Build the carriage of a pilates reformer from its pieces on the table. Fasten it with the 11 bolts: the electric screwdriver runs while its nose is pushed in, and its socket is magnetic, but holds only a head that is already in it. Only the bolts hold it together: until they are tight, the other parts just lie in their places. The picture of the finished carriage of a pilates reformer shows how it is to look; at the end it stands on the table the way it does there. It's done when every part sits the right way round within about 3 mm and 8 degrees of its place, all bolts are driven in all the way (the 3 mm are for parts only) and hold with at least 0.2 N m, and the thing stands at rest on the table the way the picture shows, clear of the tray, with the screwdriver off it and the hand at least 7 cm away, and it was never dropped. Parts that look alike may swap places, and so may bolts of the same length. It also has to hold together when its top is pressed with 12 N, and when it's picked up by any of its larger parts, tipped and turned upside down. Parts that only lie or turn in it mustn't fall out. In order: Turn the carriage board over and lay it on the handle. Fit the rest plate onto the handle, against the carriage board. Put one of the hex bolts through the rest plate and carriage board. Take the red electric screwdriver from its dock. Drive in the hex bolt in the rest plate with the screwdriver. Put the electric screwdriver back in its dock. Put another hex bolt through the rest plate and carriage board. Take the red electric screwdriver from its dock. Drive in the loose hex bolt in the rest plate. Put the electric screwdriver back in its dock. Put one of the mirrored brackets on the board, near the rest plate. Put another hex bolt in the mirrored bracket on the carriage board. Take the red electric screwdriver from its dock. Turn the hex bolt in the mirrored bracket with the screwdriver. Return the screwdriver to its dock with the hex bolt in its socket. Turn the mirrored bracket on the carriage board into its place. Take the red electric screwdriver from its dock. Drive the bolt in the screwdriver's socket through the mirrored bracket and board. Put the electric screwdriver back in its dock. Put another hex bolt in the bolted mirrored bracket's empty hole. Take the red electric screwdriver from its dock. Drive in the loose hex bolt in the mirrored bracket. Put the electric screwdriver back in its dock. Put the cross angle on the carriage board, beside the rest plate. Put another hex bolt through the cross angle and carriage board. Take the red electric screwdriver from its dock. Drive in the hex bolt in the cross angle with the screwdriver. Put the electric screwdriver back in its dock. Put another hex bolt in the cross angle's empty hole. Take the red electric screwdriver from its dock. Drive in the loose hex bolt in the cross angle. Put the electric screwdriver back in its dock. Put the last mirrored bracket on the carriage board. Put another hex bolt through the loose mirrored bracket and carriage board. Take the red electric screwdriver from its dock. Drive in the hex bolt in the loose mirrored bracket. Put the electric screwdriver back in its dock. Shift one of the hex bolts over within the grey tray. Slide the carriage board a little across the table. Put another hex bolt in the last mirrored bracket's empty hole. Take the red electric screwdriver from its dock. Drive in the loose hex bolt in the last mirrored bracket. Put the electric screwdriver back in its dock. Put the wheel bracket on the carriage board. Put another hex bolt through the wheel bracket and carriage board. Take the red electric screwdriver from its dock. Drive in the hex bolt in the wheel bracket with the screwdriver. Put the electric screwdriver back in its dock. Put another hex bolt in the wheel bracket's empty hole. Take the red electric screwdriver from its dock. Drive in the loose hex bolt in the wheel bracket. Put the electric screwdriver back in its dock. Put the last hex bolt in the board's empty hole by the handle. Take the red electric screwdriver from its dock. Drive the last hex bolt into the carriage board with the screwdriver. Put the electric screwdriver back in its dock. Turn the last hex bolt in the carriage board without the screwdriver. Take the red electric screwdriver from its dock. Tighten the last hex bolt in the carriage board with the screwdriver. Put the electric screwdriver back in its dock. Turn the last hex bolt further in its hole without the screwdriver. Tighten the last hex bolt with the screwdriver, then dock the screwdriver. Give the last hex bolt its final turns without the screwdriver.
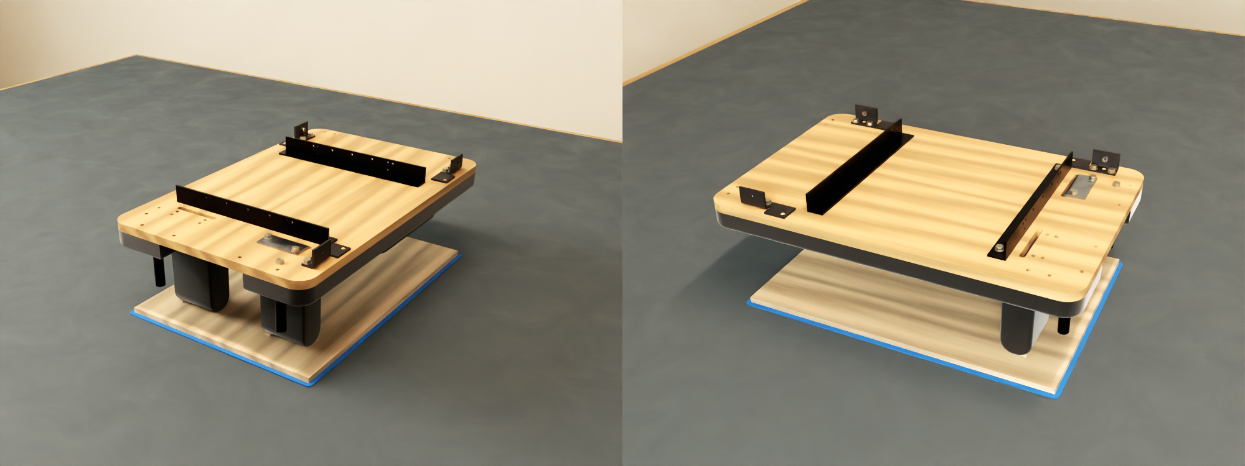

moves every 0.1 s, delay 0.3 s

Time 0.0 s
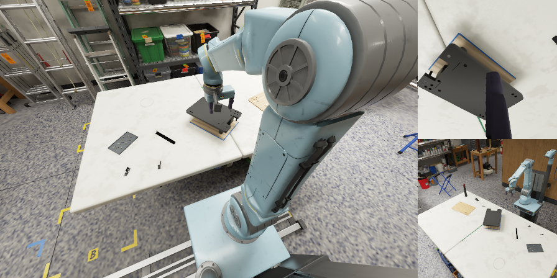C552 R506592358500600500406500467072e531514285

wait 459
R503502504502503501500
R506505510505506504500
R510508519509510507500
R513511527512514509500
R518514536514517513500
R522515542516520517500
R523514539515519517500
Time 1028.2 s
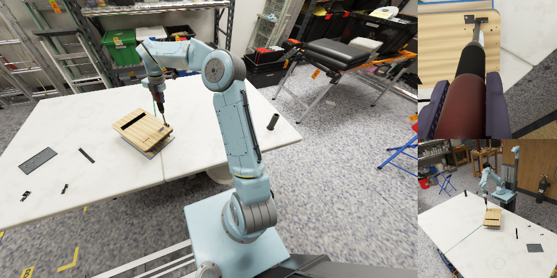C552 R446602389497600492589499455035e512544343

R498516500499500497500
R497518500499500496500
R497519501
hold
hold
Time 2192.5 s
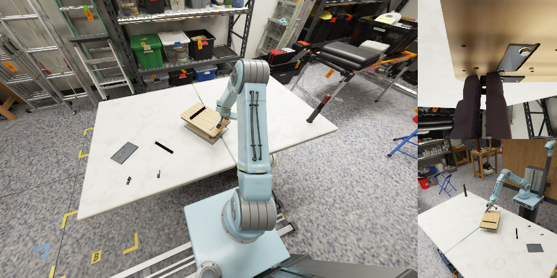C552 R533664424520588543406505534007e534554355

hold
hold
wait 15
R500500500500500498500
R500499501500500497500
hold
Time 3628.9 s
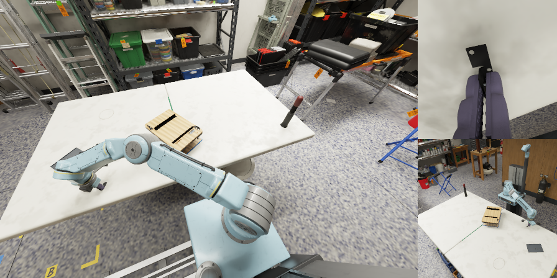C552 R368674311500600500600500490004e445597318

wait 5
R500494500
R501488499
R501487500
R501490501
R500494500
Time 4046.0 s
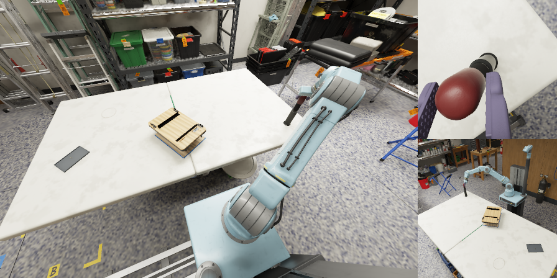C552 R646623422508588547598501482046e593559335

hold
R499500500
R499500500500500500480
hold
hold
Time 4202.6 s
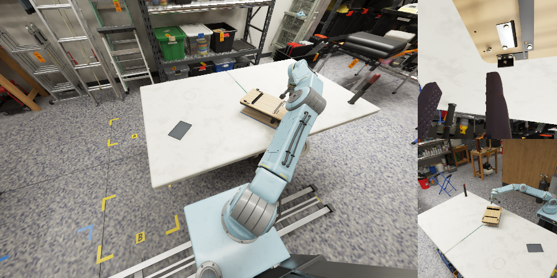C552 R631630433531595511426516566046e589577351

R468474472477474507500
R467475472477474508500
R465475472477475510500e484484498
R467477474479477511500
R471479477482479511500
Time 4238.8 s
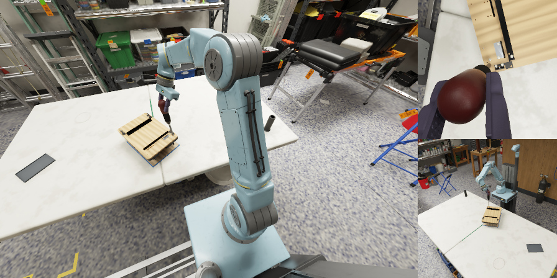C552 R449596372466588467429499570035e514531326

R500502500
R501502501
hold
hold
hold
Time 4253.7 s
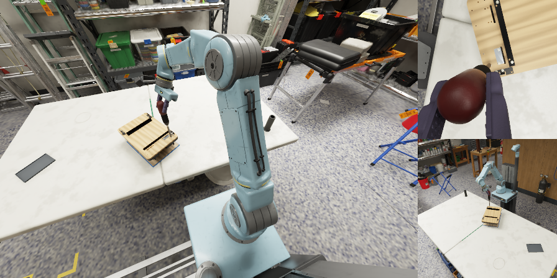C552 R447597371464587465429499570035e514531327

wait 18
R500501500
R500505500e501505500
R500506500
hold
hold
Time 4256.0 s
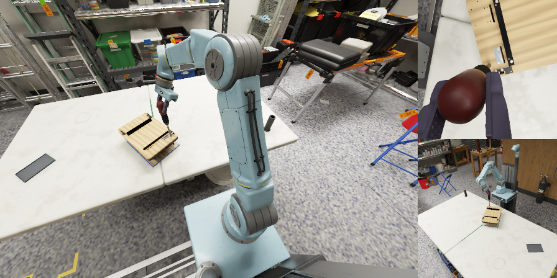C552 R448597371464587466429498570035e514531326

hold
hold
hold
hold
hold
hold
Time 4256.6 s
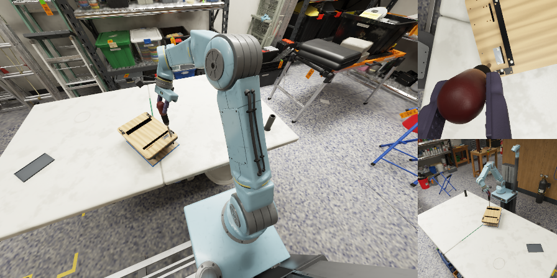C552 R447597371464587466429498570035e514531327

hold
hold
hold
hold
hold
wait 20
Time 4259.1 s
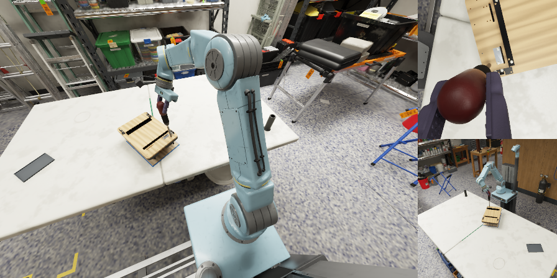C552 R448597371464587466429498570035e514531327

hold
hold
hold
hold
hold
hold
hold
hold
hold
hold
hold
hold
hold
hold
hold
hold
R500500500
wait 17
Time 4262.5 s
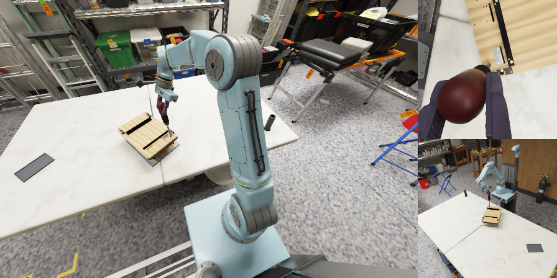C552 R447597371464587466429498570035e514531327

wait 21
R501501500
R501502500
R500504501
R500507501
R500509500
R500508500
R500506500
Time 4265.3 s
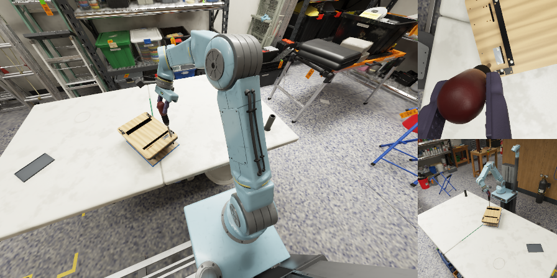C552 R448598371464587466429498570035e514531327

hold
R500505499
hold
hold
R500504500
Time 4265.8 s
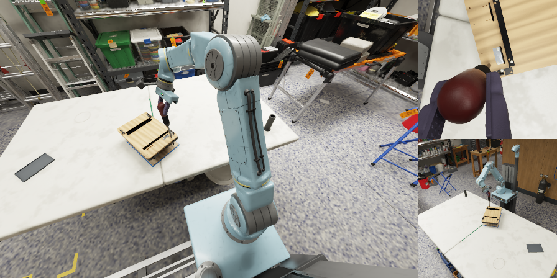C552 R448599371464587466429498570035e514532327

R500505500
hold
R499504500
hold
hold
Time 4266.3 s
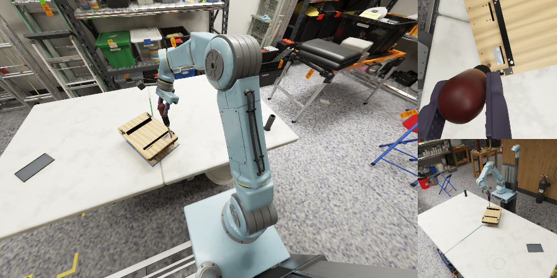C552 R448600371464587466429498570035e514532327

hold
R500503499
hold
R499503500
hold
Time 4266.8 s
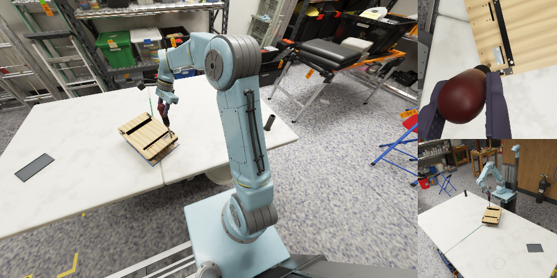C552 R448600371464587466429498570035e514532328

R500502500
R500498500
R500494501
R500494501
hold
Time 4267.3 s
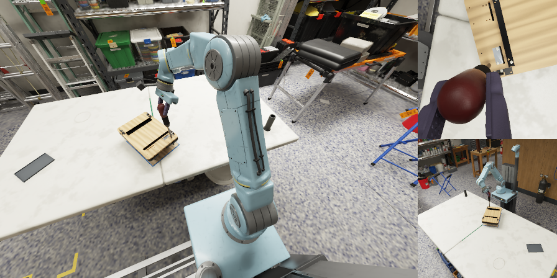C552 R447600371464587466429498570035e514532327

hold
R500498500
hold
R500499500
hold
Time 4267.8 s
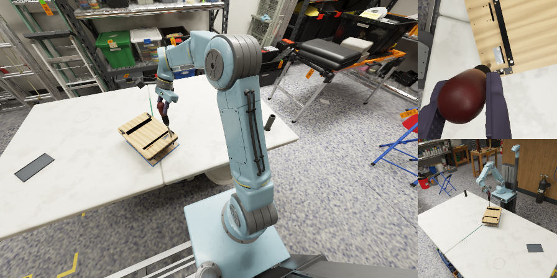C552 R448598371464587466429498570035e514531327

hold
hold
hold
hold
hold
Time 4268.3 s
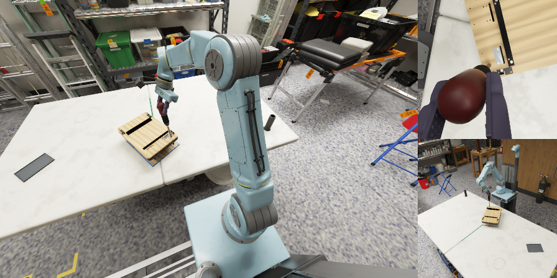C552 R447598371464587466429498570035e514531327

hold
hold
hold
hold
hold
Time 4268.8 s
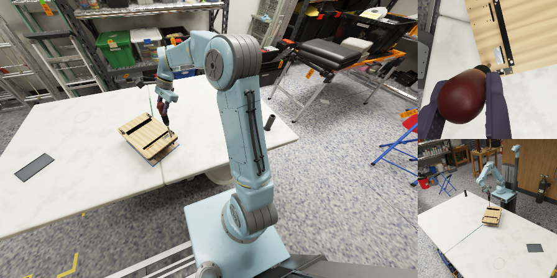C552 R447598371464587466429498570035e514531327

hold
hold
hold
hold
hold
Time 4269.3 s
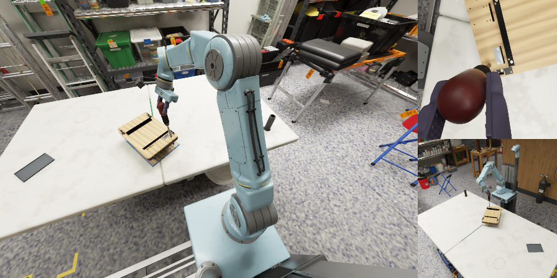C552 R447598371464587466429498570035e514531327

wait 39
R500500500e501503499
hold
hold
hold
hold
hold
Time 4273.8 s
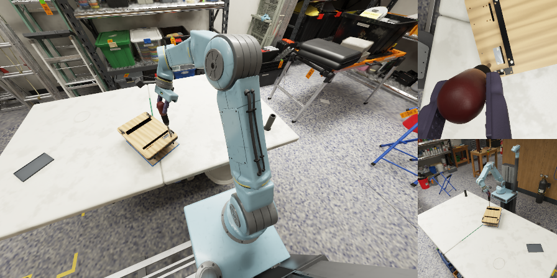C552 R447598371464587466429498570035e514531327

hold
hold
hold
hold
hold
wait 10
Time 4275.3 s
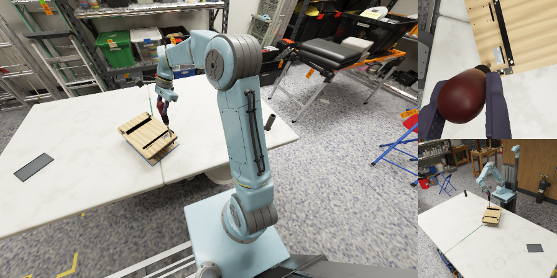C552 R447597371464587466429498570035e514531327

hold
R500502500
R500504500
R501507500
R501509500
R501508501
hold
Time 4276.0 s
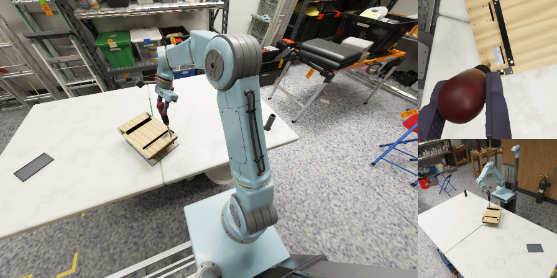C552 R447598371464587466429498570035e514531327

R499505500
hold
R500504500
hold
R500500500
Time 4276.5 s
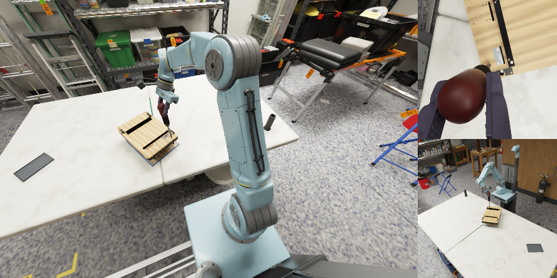C552 R448599371464587466429499570035e514532328

R499496500
R499496500
R500497500
hold
hold
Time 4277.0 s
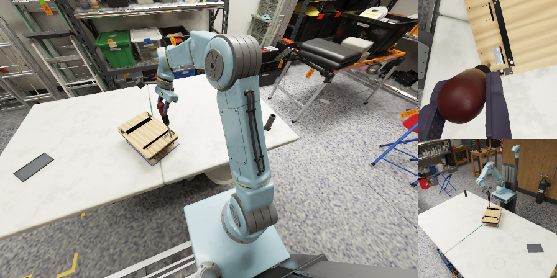C552 R448598371465587466429499570035e514531327

hold
hold
hold
hold
hold
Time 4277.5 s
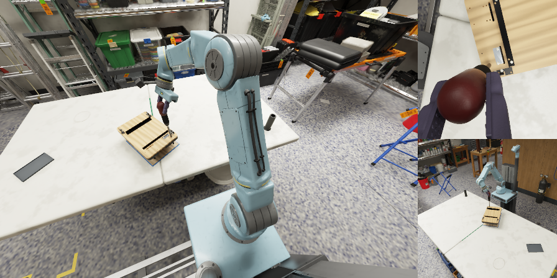C552 R448598371464587466429498570035e514531327

hold
hold
hold
hold
hold
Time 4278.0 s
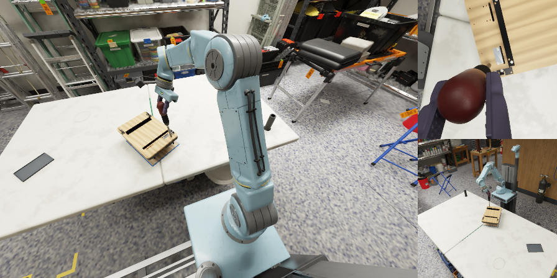C552 R448598371464587466429498570035e514531327

hold
hold
hold
hold
hold
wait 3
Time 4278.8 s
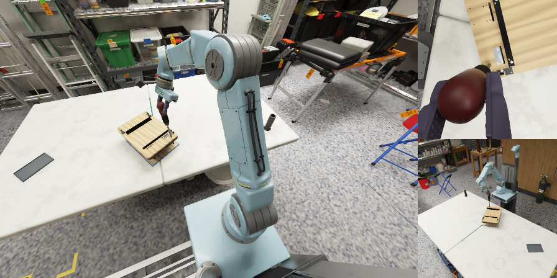C552 R448598371464587466429498570035e514531327

hold
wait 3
R500499500500498500500
R500498500500497500500
R500497500500497500500
R500497499501497500500
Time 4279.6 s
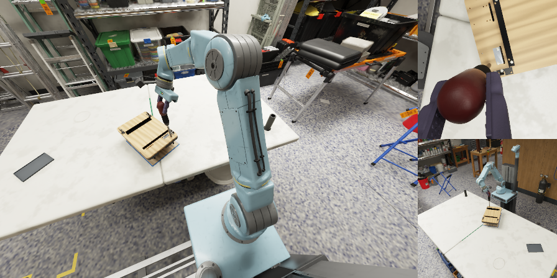C552 R448598371464587466429498570035e514531327

R500496499
R500495500
hold
R500498500
hold
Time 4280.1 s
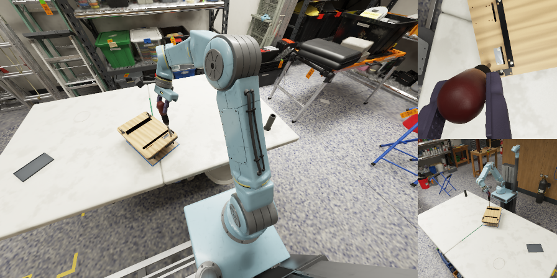C552 R448597371466587465425498567035e514532327

hold
hold
hold
hold
hold
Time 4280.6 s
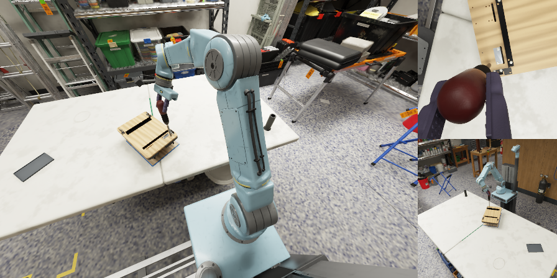C552 R447596371466587465425498567035e514531327

hold
hold
R500499500499500500500
hold
hold
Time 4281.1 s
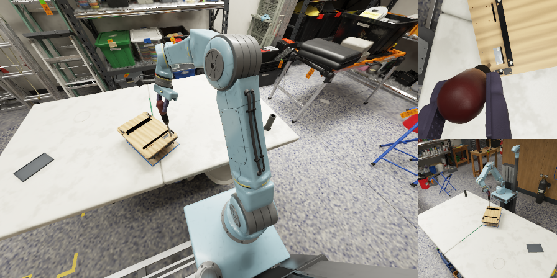C552 R448596371466587465425498567035e514531327

hold
R501495501
R503490502499501500500
R505490502
R506494502499501500500
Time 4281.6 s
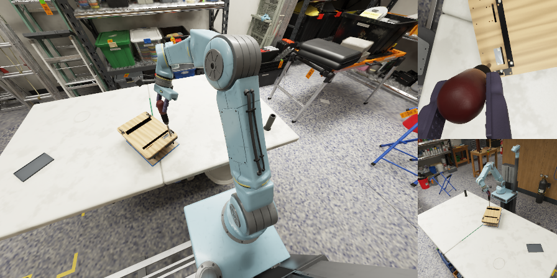C552 R447596371466587464425498567035e514532327

R504497501499501500500
R502498501
hold
hold
hold
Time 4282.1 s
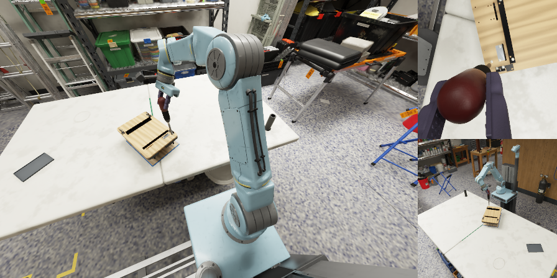C552 R450593372465586464427499568035e515531327

hold
hold
hold
hold
hold
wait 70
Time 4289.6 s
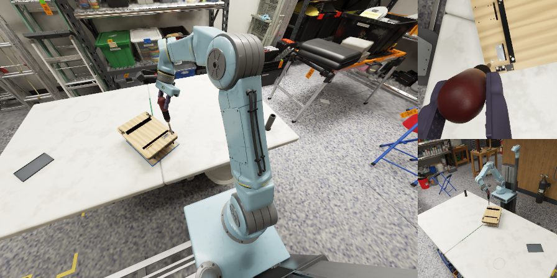C552 R450592372465586464427499568035e515531327

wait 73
R500499499500498500500
R500500498500494500500
R500500498500488500500
R500499498500482500500
R499499497500476500500
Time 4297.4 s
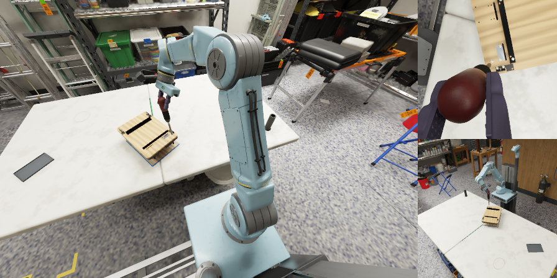C552 R450592372466586463426499567035e515531327

R499500496500470500500
R500501496500467500500
R500500495500466500500
R501499494500466500500
R502500494500466499500
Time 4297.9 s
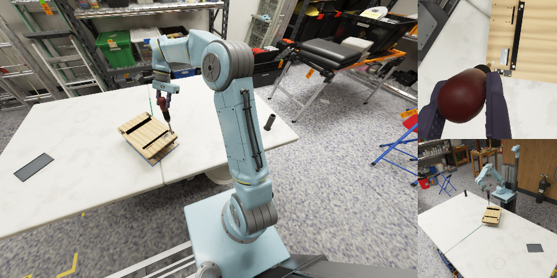C552 R450592370482587453406499534035e512536333

R503500494500465499500
R503500495499465500500
R503500496499466500500
R504500497500466500500
R504500497501465500500
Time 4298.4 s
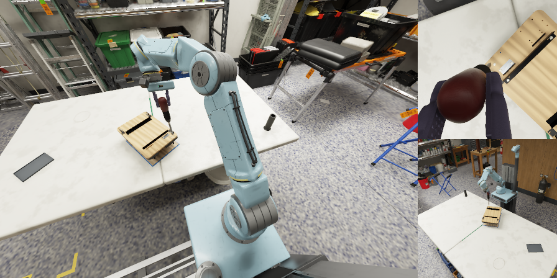C552 R451593367515587452405500470035e504543338

R503500497501465500500
R503500498500466500500e497495491
R504500498500466500500
R504501499500466500500
R503501500500466500500
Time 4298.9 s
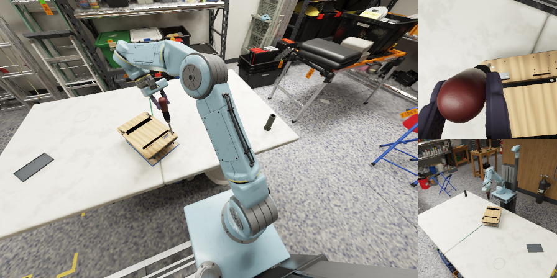C552 R453593366541587471443499418035e499542334

R504501501501466500500
R504501502501466500500e513488491
R503501502500466500500
R503502502500466500500
R503501502500469500500
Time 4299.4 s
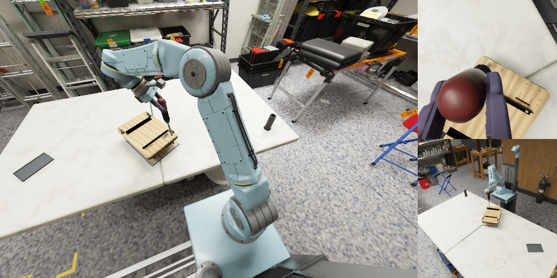C552 R455594366550587502505499400035e501537328

R501500502500473500500
R500501502500478500500
R500500501500484501500e512495498
R501500501500490501500
R501499501
